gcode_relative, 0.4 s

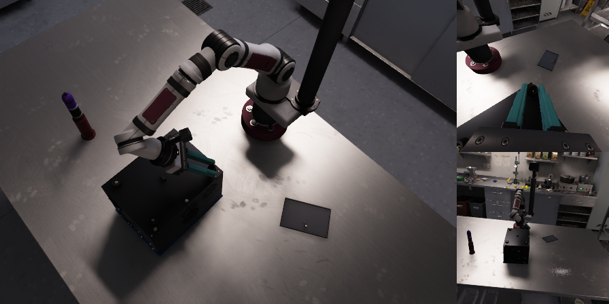R 338 93 219, -59 42 -69, 57 82 0, 23. Camera 618 413 1078, -35 -33 -88, -73 68 4

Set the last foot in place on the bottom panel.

G91 G1 X5.5 Y-5.8 Z-8.3 A0.0 B-0.1 C-0.6 S0.5
